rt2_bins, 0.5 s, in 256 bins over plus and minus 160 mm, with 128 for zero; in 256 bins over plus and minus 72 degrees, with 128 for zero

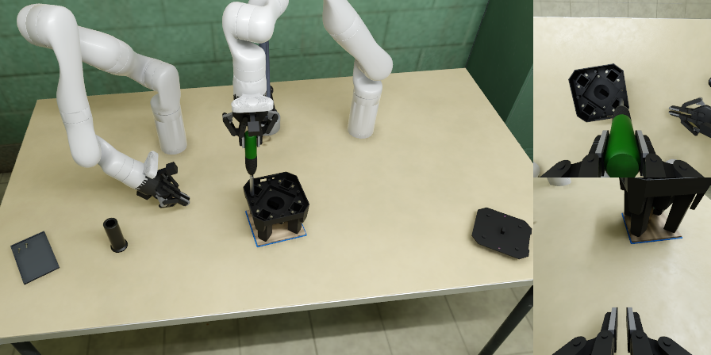R 359 -294 60, 0 69 -72, 100 0 0, 10. L 419 -86 331, 1 -2 -100, 0 -100 2, 31. Camera 1292 -143 1121, -68 7 -73, 12 99 -1

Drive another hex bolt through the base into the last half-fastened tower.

0 128 128 128 128 128 128 225 127 128 123 128 128 128 193
